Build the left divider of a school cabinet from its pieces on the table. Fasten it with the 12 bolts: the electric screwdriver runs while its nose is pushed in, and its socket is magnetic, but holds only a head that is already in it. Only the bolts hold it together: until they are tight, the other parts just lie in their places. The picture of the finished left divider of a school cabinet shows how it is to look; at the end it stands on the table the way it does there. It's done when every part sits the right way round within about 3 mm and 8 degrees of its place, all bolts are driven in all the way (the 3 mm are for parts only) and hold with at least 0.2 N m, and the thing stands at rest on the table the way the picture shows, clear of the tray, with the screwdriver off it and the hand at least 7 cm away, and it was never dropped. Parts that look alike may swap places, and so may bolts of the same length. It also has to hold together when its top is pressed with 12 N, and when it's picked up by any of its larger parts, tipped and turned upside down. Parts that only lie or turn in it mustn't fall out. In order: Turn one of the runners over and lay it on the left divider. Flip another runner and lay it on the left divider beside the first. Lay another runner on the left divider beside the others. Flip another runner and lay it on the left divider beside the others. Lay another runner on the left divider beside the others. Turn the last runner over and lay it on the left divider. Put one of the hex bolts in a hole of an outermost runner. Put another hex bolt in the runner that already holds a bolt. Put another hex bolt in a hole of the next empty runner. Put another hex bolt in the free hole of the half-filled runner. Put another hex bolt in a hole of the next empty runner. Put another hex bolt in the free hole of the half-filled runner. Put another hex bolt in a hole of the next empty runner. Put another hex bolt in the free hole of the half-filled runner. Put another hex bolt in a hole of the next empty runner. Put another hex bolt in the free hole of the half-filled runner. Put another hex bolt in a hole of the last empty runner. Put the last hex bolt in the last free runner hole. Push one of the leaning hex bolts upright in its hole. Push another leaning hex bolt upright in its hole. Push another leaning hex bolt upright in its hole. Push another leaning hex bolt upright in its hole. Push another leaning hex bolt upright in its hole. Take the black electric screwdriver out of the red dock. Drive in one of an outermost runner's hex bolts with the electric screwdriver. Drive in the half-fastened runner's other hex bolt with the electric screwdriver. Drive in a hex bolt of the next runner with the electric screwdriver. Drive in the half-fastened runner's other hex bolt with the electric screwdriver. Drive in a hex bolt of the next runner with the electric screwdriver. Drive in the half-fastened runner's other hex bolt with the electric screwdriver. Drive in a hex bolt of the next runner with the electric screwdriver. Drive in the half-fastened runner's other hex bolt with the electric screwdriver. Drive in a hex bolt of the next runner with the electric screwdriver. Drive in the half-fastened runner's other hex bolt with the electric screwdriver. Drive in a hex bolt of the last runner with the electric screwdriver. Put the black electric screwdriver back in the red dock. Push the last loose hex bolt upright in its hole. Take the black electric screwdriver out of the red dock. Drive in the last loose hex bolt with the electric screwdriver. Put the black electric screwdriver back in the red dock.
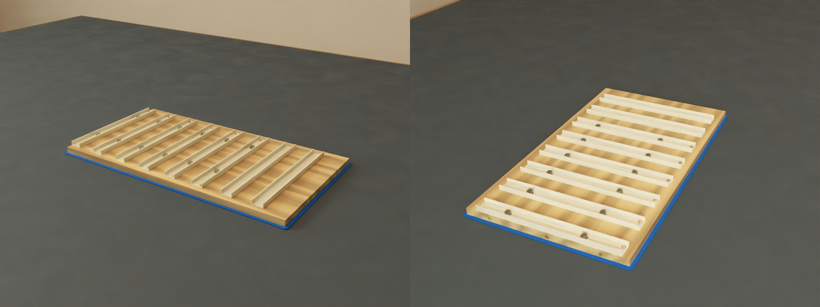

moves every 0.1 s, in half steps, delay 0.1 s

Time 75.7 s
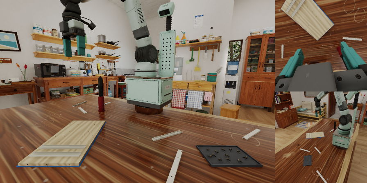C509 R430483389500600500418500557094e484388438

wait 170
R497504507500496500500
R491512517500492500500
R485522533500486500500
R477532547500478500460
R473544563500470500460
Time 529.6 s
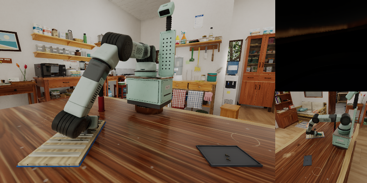C509 R446560396500535594400500500007e478475378

hold
hold
hold
hold
hold
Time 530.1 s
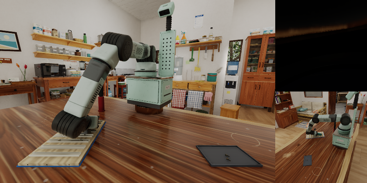C509 R446560396500535594400500500007e478475378

hold
hold
hold
hold
hold
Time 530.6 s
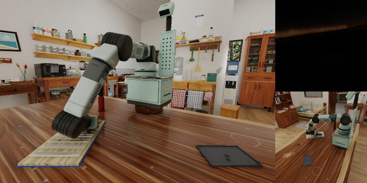C509 R446560396500535594400500500007e478475378

hold
hold
hold
hold
hold
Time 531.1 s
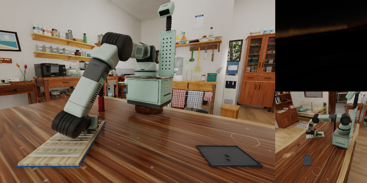C509 R446560396500535594400500500007e478475378

hold
hold
hold
hold
hold
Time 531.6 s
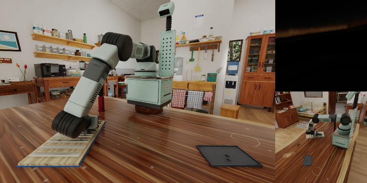C509 R446560396500535594400500500007e478475378

hold
hold
hold
R501500502502500499522
hold
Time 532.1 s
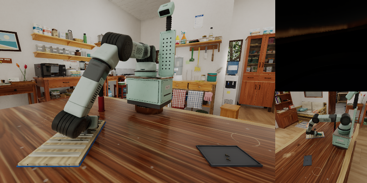C509 R446560396500535594400500500007e478475378

hold
hold
R500498500
R500494500
R501488497
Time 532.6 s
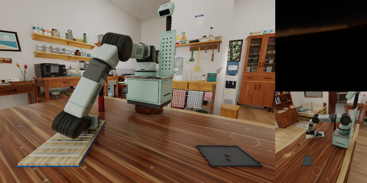C509 R446560396500534594400500500029e478475378

R516478492496506500500
R536472486489512502500
R559472474485520502500
R579472464480528502500
R592474459476534503500
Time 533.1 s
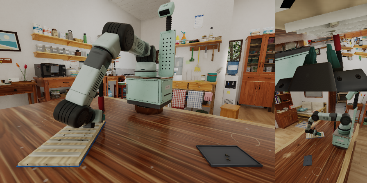C509 R455554392510542590401499511029e480465378

R599478455475538506500
R600484456478538506500
R605488458476540507500
R605494458477540509500e532442506
R606498455481540511500
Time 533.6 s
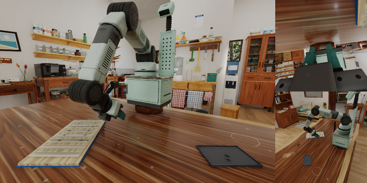C509 R483549381535562570410500544029e484447379

R603502454484538512500
R602502453483538510500
R602500448486540511500
R601500446488540512500
R599502447488538512500
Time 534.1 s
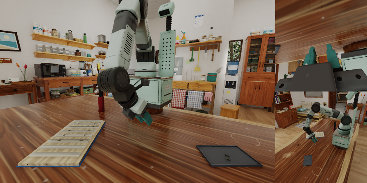C509 R511549368548575546432499573029e495436380

R602504448489538513500
R597506451493538511500
R599508452493540511500
R596510454495540510500
R593512456496538509500
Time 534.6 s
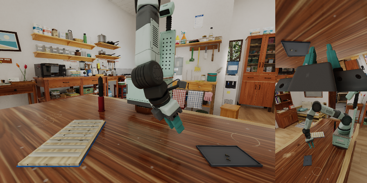C509 R538551354551583521462499593029e507430381

R590516455496538509500
R593520456496538509500e563512497
R589524458497536507500
R587530459499534505500
R573530466499528503500
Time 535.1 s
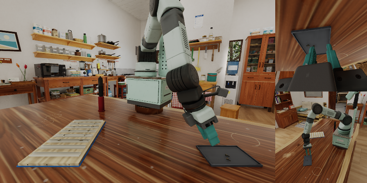C509 R563556343548587502496500600029e523433380

R551528476499522503500
R528520485498514501500
R514512492
hold
R500502500500500500500
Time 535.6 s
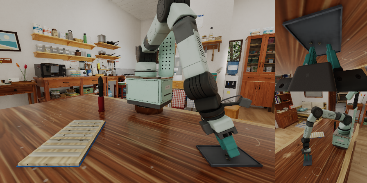C509 R573561338547588495510500599029e531439379

hold
R500500500
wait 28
R500500500500500500482
hold
hold
R499502498
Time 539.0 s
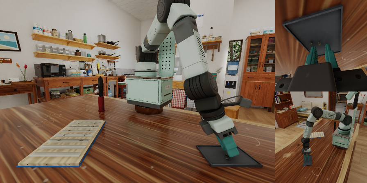C509 R573562338547588495511500599015e531439379

R499504498500502500500
R500506500
R502506499
R501506497
R500504500
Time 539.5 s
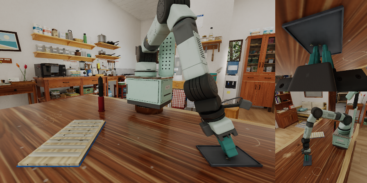C509 R573563337547588495511500599011e531440379

R498504501
hold
R500502500
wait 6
R500500500500500500496
hold
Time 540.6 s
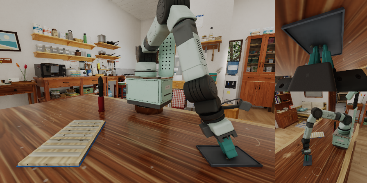C509 R573564338547588495511500599011e531441378

hold
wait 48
R500498500
R498494501500496500500
R497490502500488500500
R495490503500480500500
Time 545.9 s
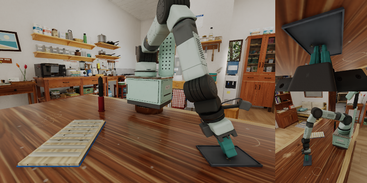C509 R572563338547588496509500600007e531440379

R494494506500470500500
R492498510500462500500
R492500510500460500500
R491502508500464500500
R494506506500474500500
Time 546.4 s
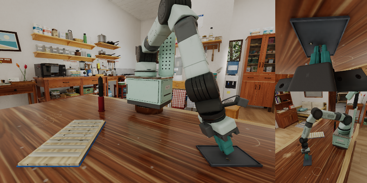C509 R571562339546588508482500598007e533442378

R495508503500484500500
R498506501
R501504502
R503504501
R501504502
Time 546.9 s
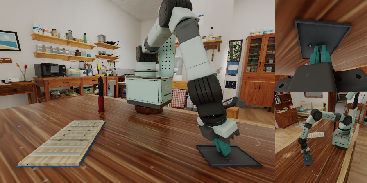C509 R570563340545588515469500595007e533445377

R500504500
hold
hold
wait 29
R502500499500500500505
hold
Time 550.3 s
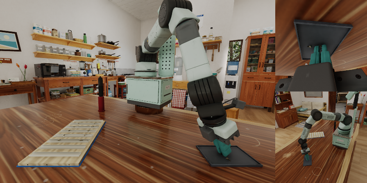C509 R570564340545588514469500595007e533445377

hold
hold
hold
R498494501
R498488501502500496500
R501482502507504484500
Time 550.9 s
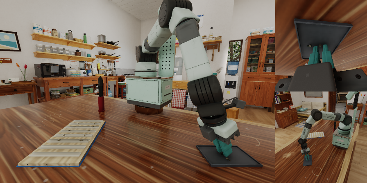C509 R570562341546588515469500595012e533444377

R501480502509506472517
R500480500510508462500
R499484498512510458500e424538483
R499490498513512455500
R496496498510512454500
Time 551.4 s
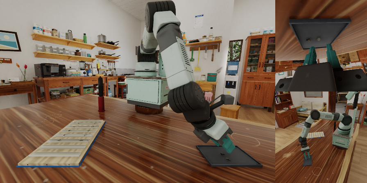C509 R570558341570569518475500597029e518449374

R491498496508514455500
R491500496507516461500
R493502497505514469500
R493504497503512477500
R495506499
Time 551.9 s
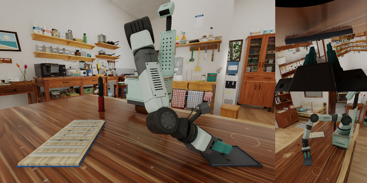C509 R568558340592538510489500599029e498466373

R497506499500504496500
hold
hold
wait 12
R500502500500500500483
hold
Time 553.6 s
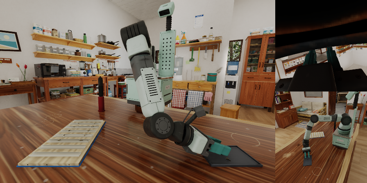C509 R568559339593536508491500600029e497468373

R500502500500502500500
R500504500500504500500
R500506500500504500500
R500506500500504500500
R500506500500504500500
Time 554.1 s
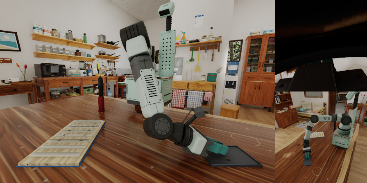C509 R568560340593536506493500600012e496469373

R500506500
R500506500500502500500
R500504500
R500504500
hold
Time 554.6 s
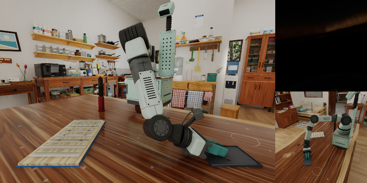C509 R568562340593536504495500600012e495470373

R501502497
hold
R500500500
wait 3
R500500500500500500497
hold
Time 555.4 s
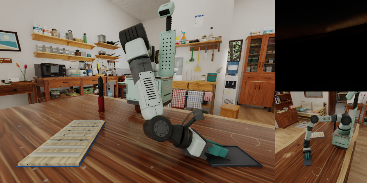C509 R568562339593536504495500600012e496470373

hold
R500500500500500500497
hold
hold
hold
hold
R500500500500500500505
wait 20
R498498501
R497494502
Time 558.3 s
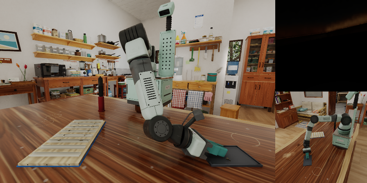C509 R568562339593536504495500600006e496470373

R489486504500496504500
R477476512500492512500
R460472522499486517500
R436472534497480525500
R420474541495476534500e517412513
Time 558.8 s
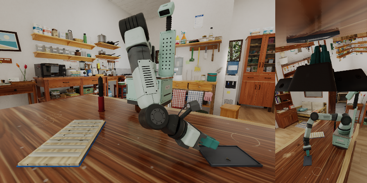C509 R561557343589545511488500599006e495461374

R410478545494472536500
R403484549492470537500
R400488551489468537500
R399492549487468536500
R398492552487468533500
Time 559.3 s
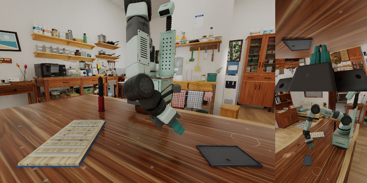C509 R535552355564572525463501593006e499439378

R399492554486468532500
R402492550484468528500
R396494548483468526500
R396494548482468525500
R399494549481468523500e495460526
